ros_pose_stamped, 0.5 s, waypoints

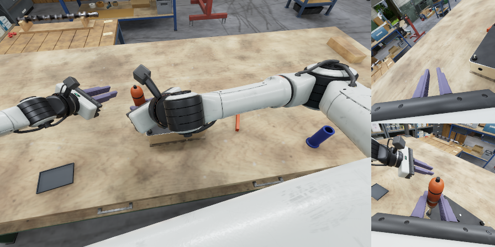R 497 19 975, 71 34 -62, 43 -90 1, 32. L 669 127 905, 70 -50 -51, -70 -64 -32, 22. Base. Head -16 55. Camera 139 -20 1355, 56 -16 -82, -28 -96 0
right_pose: {position: {x: 0.4970, y: 0.0191, z: 0.9752}, orientation: {x: -0.877, y: -0.199, z: -0.428, w: 0.094}}
right_gripper: {position: 0.0316}
left_pose: {position: {x: 0.6693, y: 0.1267, z: 0.9054}, orientation: {x: 0.761, y: -0.420, z: 0.490, w: 0.060}}
left_gripper: {position: 0.0221}
base: {forward: 0.0000, left: 0.0000, turn_left: 0.000}
head: {pan: -0.280, tilt: 0.953}

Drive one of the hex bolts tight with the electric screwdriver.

right_pose: {position: {x: 0.4970, y: 0.0190, z: 0.9698}, orientation: {x: -0.878, y: -0.199, z: -0.425, w: 0.095}}
right_gripper: {position: 0.0000}
left_pose: {position: {x: 0.6700, y: 0.1268, z: 0.9053}, orientation: {x: 0.762, y: -0.420, z: 0.490, w: 0.060}}
head: {pan: -0.279, tilt: 0.953}
